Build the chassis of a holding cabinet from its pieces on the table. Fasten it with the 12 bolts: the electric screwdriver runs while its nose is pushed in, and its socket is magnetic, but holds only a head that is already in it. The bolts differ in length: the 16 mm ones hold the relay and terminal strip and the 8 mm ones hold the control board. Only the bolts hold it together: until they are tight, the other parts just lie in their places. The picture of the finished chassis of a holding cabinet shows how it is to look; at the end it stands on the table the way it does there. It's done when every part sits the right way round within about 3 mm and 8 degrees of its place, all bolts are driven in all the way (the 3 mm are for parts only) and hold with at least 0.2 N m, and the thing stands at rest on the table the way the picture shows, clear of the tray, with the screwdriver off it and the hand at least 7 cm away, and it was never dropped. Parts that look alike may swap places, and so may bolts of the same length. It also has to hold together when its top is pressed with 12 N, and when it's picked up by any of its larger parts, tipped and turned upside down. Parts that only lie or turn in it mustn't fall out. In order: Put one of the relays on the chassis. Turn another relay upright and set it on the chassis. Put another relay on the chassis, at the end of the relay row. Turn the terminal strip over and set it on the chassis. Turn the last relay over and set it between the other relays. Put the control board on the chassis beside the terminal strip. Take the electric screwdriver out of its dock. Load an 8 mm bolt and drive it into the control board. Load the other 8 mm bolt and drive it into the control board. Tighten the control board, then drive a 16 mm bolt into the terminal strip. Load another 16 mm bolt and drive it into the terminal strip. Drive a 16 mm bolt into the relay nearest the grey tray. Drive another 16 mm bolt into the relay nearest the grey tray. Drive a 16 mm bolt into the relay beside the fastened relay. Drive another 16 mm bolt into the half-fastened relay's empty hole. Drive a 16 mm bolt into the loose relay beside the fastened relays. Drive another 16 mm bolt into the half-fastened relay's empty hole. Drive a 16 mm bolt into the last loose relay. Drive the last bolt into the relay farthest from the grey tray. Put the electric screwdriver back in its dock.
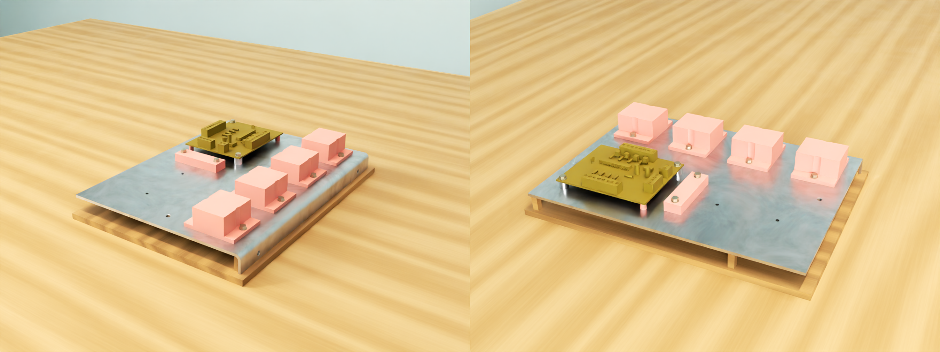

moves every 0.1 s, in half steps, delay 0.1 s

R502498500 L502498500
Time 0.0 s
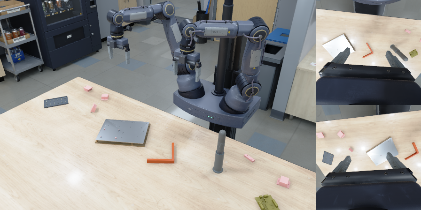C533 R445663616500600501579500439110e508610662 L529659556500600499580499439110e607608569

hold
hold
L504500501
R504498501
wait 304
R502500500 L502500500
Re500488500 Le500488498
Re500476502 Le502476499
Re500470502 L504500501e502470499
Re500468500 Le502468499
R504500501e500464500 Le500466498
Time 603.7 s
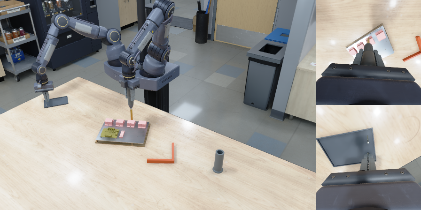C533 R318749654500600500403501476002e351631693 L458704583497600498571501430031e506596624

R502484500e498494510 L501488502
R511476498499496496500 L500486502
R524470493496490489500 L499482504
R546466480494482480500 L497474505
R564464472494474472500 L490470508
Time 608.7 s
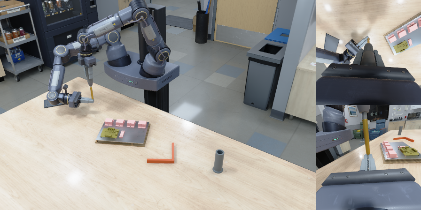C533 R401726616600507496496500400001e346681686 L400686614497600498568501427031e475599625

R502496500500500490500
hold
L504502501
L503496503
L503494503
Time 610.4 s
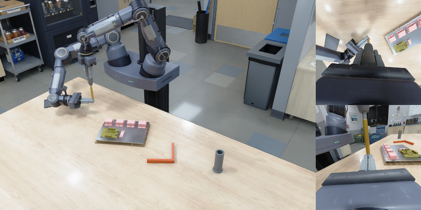C533 R402726616600500495496500400002e346685686 L401685614497600498568501427031e475599626

L500474502
R501500502499500504500 L500468502
R501500502500500510500 L502468500
R500500500501500513500e498488501 L504472501
L503480503
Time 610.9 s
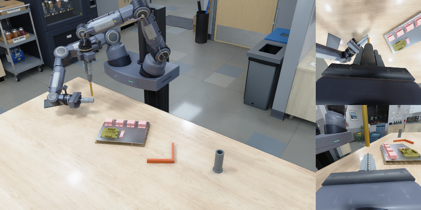C533 R402726616600504496496500400002e346683686 L400679614497600498568501426031e476598627

R501500502500500502500 L501488502
R501500502
hold
hold
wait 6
L502506500
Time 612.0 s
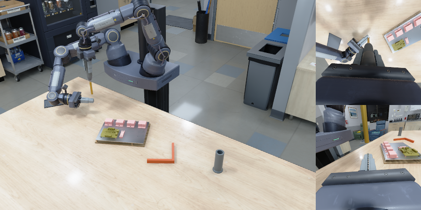C533 R401726616600506496496500400002e346682686 L400677614497600498568501427031e477596627

L502516500
L504524499
L504526499
L502522500
L501516502
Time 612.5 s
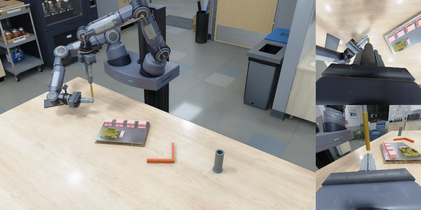C533 R401726616600506496496500400002e346682686 L401683614497600498568501427031e476597626

L503512503
L503508503
L502506500
L502510500
L504510501
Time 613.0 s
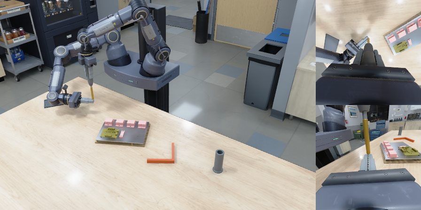C533 R401726616600507496496500400002e346682686 L401686614497600498568501427031e475598626

L504510501
L504510501
hold
R502492500499500496500 L504508501
R504492501500498492500
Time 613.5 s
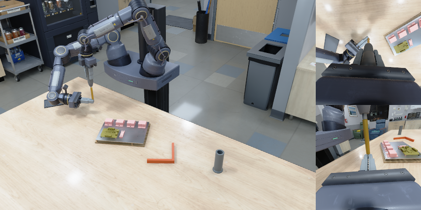C533 R401727616600507495495500400002e346682686 L401687614496600499568502427031e475598625

R504492501499500494500
R502492500499500494500
hold
R502494500499500496500
hold
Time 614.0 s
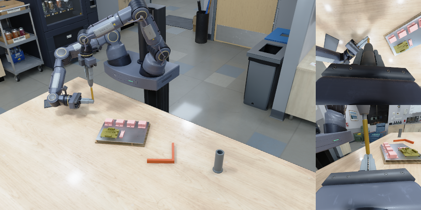C533 R401726616600502496496500400002e346685686 L401687614497600499568501427031e474598625

hold
L502500500
L502496500
L502498500
hold
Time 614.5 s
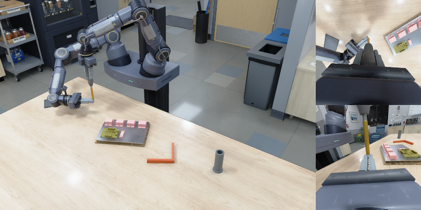C533 R401726616600501495495500400002e347685686 L401686614497600498568501427031e474598625

hold
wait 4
R502496500500500498515
hold
hold
hold
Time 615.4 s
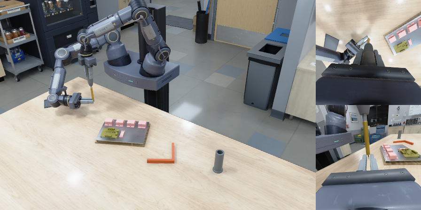C533 R402726616600500495495500400016e347686686 L401687614497600498568501427031e475598625

hold
R501502502
hold
hold
hold
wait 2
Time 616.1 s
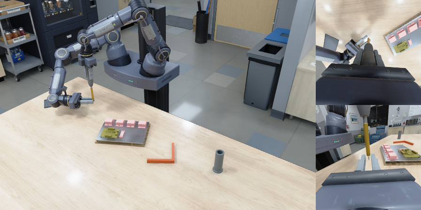C533 R401726616600500495495500400017e347686686 L401687614497600498568501427031e474598625

hold
R500498502 L502494500
R493498503500498502500 L502492500
R483500504495498505500 L501488502
R470502507487498511500 L501482502
R452504513479496520503 L506476501
R438506520468494530500 L514476495
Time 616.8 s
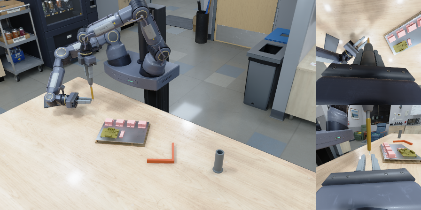C533 R396727617600506497497493400017e346684686 L401684614497600498568501427031e475598626

R430508527458490539500 L526480486
R425508530450484546497 L542486477
R421508529445480551493 L561494467
R421508529447474553500e484446531 L575506458
R421508531451468552492 L583512452e557500495
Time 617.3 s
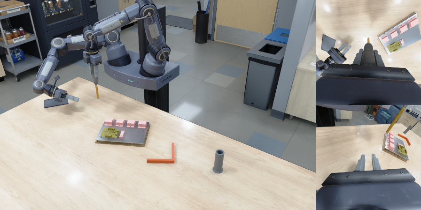C533 R375729624590544499521454414018e342671692 L411682607497600498568501426031e483595626

R417508530451464552500 L591512445
R414506527455458553500 L591512443
R410512526459452554500 L595518446
R406508523463448555500e499460520 L595516446
R405504527469444554500 L594518448
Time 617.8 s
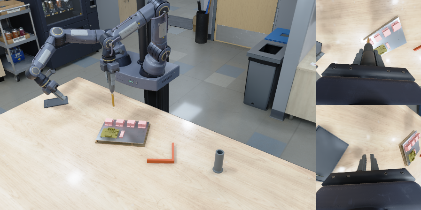C533 R350732631558582501574448456012e340656700 L436686592497600498568501426031e499594626

R407502528476442552503 L589516451
R410502526482444551500 L588512449
R418506524485446548500 L588510447
R436516520491454539500 L585514452
R451524515495466530495e498500510 L574514458
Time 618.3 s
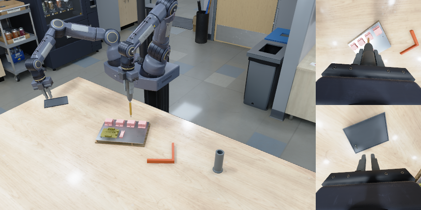C533 R326734638514599502598486511015e340646706 L460691578497600498568501426031e509594628

R467528511497476522500 L560514463
R480526508499484514500 L541512475
R491520504499494506505 L523510489
R500512502 L511506496
R501506502
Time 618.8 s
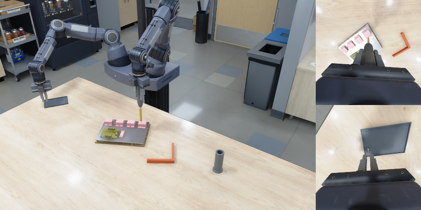C533 R319740639499600501596500528009e340647707 L472695571497600498568501427031e512595627

hold
hold
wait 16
L502500500
R499502504499500506500 L502504500
R500508508498500510500 L502512500
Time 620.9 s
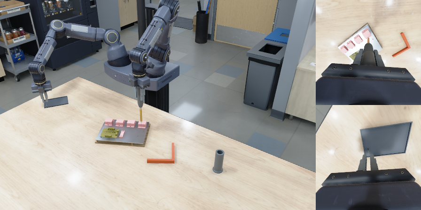C533 R319741639500600501596500528010e339647707 L472696570497600498568501427031e512595626

R499516512497500514500 L502520500
R497522512494498515500 L502524500
R500524510495498511500 L500520502
R501522506 L500512502
R500516502 L500508500
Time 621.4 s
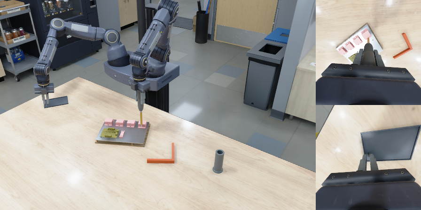C533 R319746642488599497595512528010e340645708 L472701570497600498568501426031e511597623

R500508500 L500508498
R502502500 L502508500
hold
hold
hold
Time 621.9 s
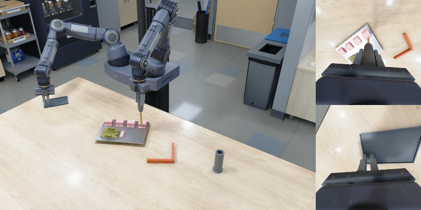C533 R319748642488599497595512528010e339647708 L472703570497600498568501427031e510597622

hold
R501498502500500500497
hold
hold
hold
R502498500500500500497
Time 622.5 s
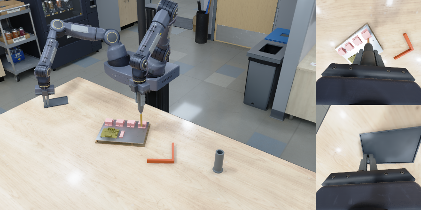C533 R319748642488599497595512528006e340646708 L472703570497600498568501426031e510597622

hold
hold
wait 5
L501500502
R500498502 L502504500
R501498502 L502504500
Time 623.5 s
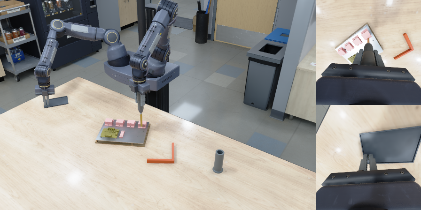C533 R319748642488599497595512528006e340646708 L472704570497600498568501426031e510597622

R505498503 L504504501
R507498504 L504508501
R510500502 L504512501
L501510502
R502500500500500502504
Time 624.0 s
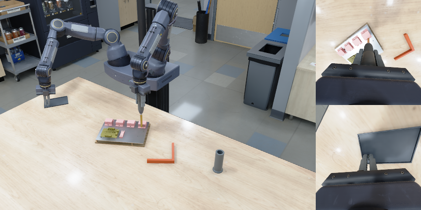C533 R320748642488599497595512528006e340646708 L473705570497600499568501427031e510598621

hold
hold
hold
hold
hold
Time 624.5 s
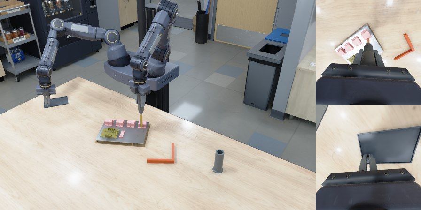C533 R320748642488599497595513528009e340646708 L473705570497600498568501427031e510598621

hold
hold
hold
hold
hold
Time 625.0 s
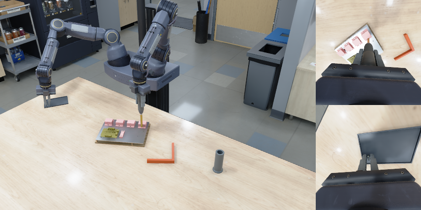C533 R320749642488599497595513528010e340646708 L473705570497600498568501427031e510598621

hold
hold
hold
hold
hold
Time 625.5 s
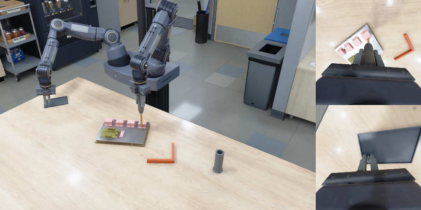C533 R320749642488599497595513528010e340646708 L473705570497600498568501427031e510598621

hold
hold
hold
R502498500500500498500 L500506502
R503498497501498494500 L499508504
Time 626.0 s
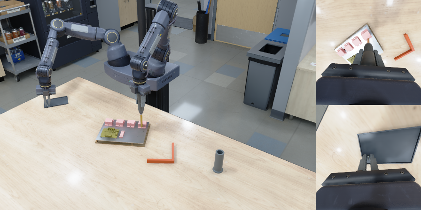C533 R320748642488599497595513528010e340646708 L473705570497600498568501427031e510598621

R503498495502494490500 L501508504
R504498493505490487500 L501508502
R504498493505490487500
R506502493502494490500 L500508502
R505502497501496494500
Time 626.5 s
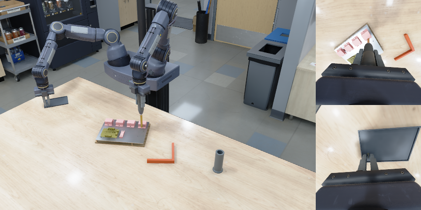C533 R321749640498600500594502535010e339650706 L472706570497600498568500427031e509598621

R502502500
hold
hold
hold
hold
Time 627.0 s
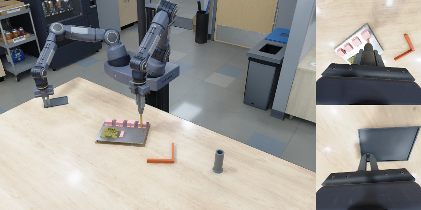C533 R321749640500600501593500536010e339651706 L472706570498600498568500427031e509598621

hold
L501504502
hold
L501506502
hold
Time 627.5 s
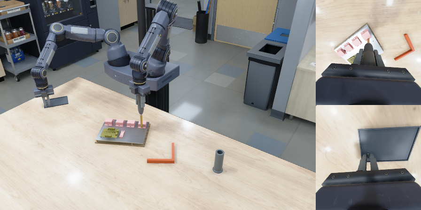C533 R321749640500600501593500536010e339651706 L472706570497600498568500427031e509598621

hold
L501506504
hold
L501506502
hold
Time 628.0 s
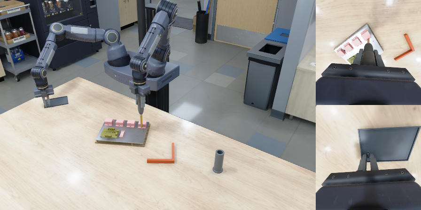C533 R321749640500600501593500536010e339651706 L472706570497600498568500427031e509598621

R502500500
hold
L501506502
hold
hold
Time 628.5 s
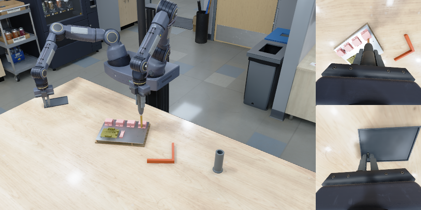C533 R321749640500600501593500536010e339651706 L472707570497600498569500427031e509598620

hold
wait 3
R501500502500500500490 L501502502
L501498502500496500500
L503496503500492500500
L501494504500494502500
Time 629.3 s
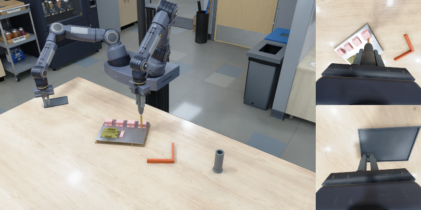C533 R321749640500600501593500536010e339651706 L472706570497600498569500428031e509598621

L501494504500496502500
L499492504500498500500
L500488502
L501486502
L501490502
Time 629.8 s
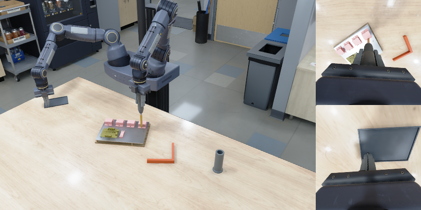C533 R321749640500600501593500536001e339651706 L472705570497600498571500430031e510597622

hold
hold
hold
hold
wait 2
R500496500 L501496502
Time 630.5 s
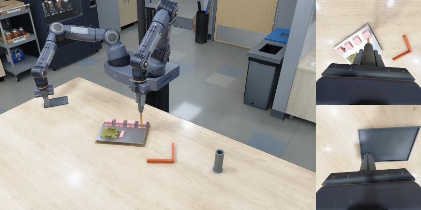C533 R321749640500600501593500536001e339651706 L472704570497600497571500430031e510597622

R500492500 L500494502
R502482500500502500500 L500488500502500500500
R508474500501506496500 L502482500
R519470496500512492500e500496502 L499478504
R533466491502522484500 L493472504
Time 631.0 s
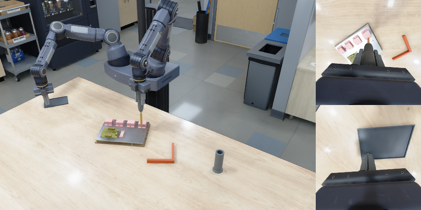C533 R322745640502600501594498533001e339649706 L472702570497600498571501430031e510597623

R552468488506534475500 L481468510
R572474480508546465500 L469470519
R584482476511556460500 L453472532500502500500
R590486474516558457500 L434472544
R592488474521556456500e498536481 L422472552498502500500
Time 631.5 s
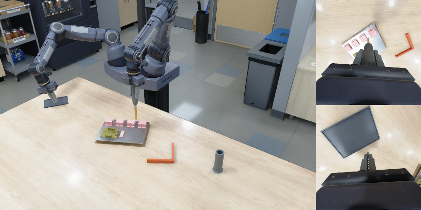C533 R340739635531595502595469491002e339650704 L463694576497600499571501429031e510595626

R592486474525554454500 L417472555500502500500
R592484476529552453500 L413472558
R588480475533550454500 L413476558500502500500
R584480476537546455500 L413476558
R584480476541542454500 L412474560500502502500
